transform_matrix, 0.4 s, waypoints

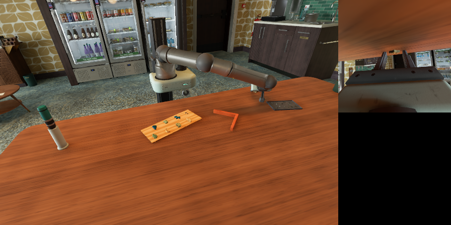R 332 554 15, -75 34 -57, -41 -91 0, 44. Base. Camera 1218 -214 522, -84 15 -53, 22 97 -8
matrix: 0.522 -0.413 -0.746 0.332 -0.236 -0.911 0.339 0.554 -0.820 -0.001 -0.573 0.015; gripper: 0.044
base: 0.000 0.000 0.000

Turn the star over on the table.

matrix: 0.568 -0.414 -0.711 0.331 -0.256 -0.910 0.325 0.553 -0.782 -0.003 -0.623 0.021
